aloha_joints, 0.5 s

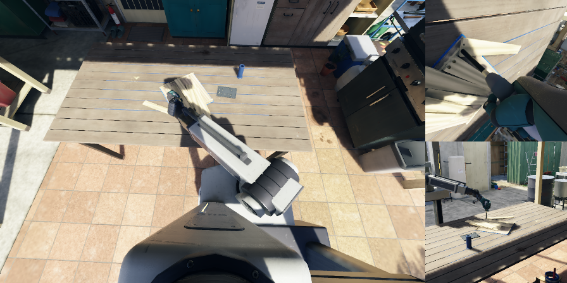R joints -45 74 67 -51 -31 -35, 606 396 147, 86 -37 -36, 20 88 -43, 0, tips 37 65 101, 19 31 73, 5 28 74, -8 26 68, -19 29 64. Torso joints 690. Base. Camera 10 175 884, 36 1 -93, 3 -100 0
[-0.790, 1.295, 0.067, -0.886, -0.549, -0.618, 0.00, 0.037, 0.065, 0.101, 0.019, 0.031, 0.073, 0.005, 0.028, 0.074, -0.008, 0.026, 0.068, -0.019, 0.029, 0.064, 0.690, 0.000, 0.000, 0.000]

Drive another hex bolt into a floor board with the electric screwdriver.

[-0.811, 1.287, 0.063, -0.977, -0.557, -0.555, 0.00, 0.033, 0.071, 0.098, 0.019, 0.030, 0.056, 0.005, 0.028, 0.074, -0.008, 0.025, 0.065, -0.016, 0.029, 0.061, 0.690, 0.000, 0.000, 0.000]
